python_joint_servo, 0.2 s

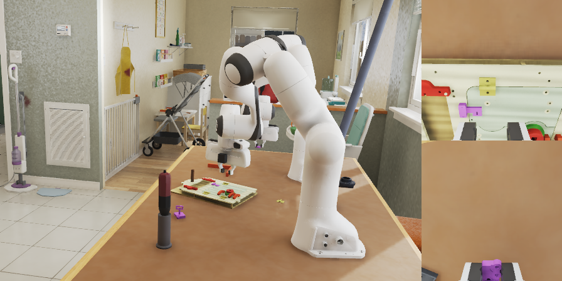R joints -26 17 -27 149 28 17 -159, 290 -724 62, 1 -1 -100, -99 16 -1, 17. L joints 3 35 47 125 -44 38 -31, 398 -70 87, 1 1 -100, -92 39 -1, 28. Camera 208 1623 590, 15 -96 -22, -99 -16 4
right.servo_j([-0.449, 0.304, -0.464, 2.597, 0.489, 0.294, -2.770])
right.gripper.move(0.017)
left.servo_j([0.059, 0.611, 0.818, 2.179, -0.768, 0.665, -0.545])
left.gripper.move(0.028)

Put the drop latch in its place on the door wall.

right.servo_j([-0.307, 0.232, -0.512, 2.663, 0.403, 0.293, -2.592])
right.gripper.move(0.000)
left.servo_j([-0.096, 0.484, 0.925, 2.277, -0.665, 0.676, -0.642])
left.gripper.move(0.056)
